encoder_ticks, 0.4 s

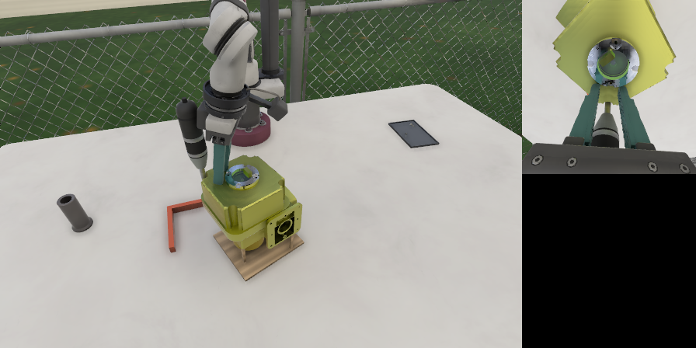R joints 9 35 75 -37 88 81, 439 -117 209, -10 -16 -98, 92 -39 -3, 26. Camera 866 -125 561, -74 15 -65, 22 97 -4
2155,2448,2907,1628,3048,2965,26

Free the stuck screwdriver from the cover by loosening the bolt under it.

2155,2448,2907,1628,3048,2965,26
